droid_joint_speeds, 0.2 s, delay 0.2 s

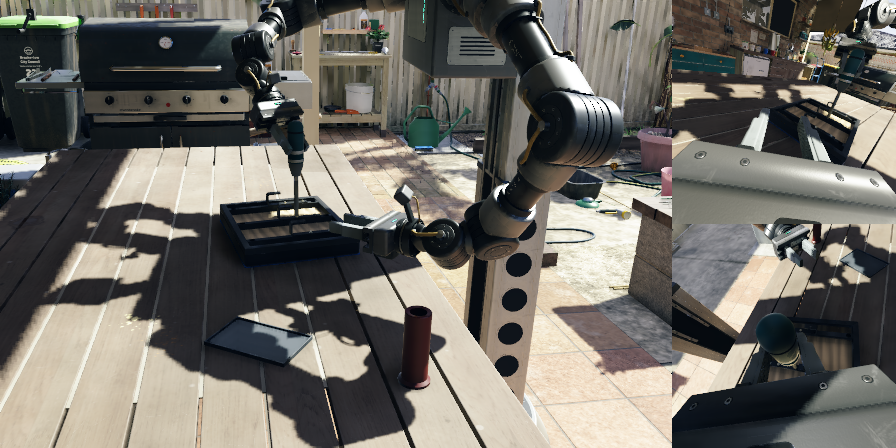R joints 77 18 -103 95 -40 25 -135, 398 38 211, -45 63 -64, 81 58 -1, 36. L joints -22 60 -55 103 45 31 -140, 312 323 131, 81 -58 -2, -58 -81 1, 40. Torso joints 838. Base. Camera 407 1458 543, -7 -94 -34, -100 7 2

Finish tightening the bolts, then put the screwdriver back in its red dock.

[0.02, 0.03, 0.04, 0.10, 0.00, -0.07, 0.08, 0.76, -0.01, 0.00, 0.00, 0.01, 0.01, 0.00, -0.01, 0.63, -0.001, 0.000, 0.000, 0.00]
